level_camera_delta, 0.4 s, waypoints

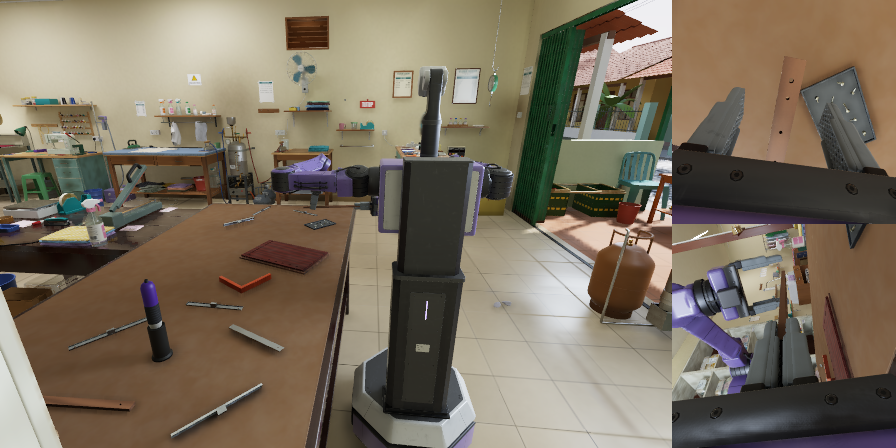R 102 446 1569, -100 0 -6, 0 100 1, 7. L -116 435 1555, -21 98 -2, -7 1 100, 72. Base. Camera 581, 0 33 95, 100 0 0

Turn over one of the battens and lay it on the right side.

R500500500500500500493 L500499501500501500460
